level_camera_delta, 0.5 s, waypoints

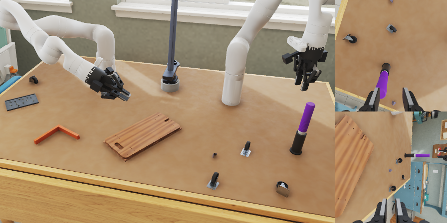R -167 637 1019, 84 50 -20, 49 -86 -11, 13. L 484 551 973, 0 100 0, -18 0 98, 36. Camera 868, 0 57 82, 100 0 0

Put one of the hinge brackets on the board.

R500500500 L591564512500446500500
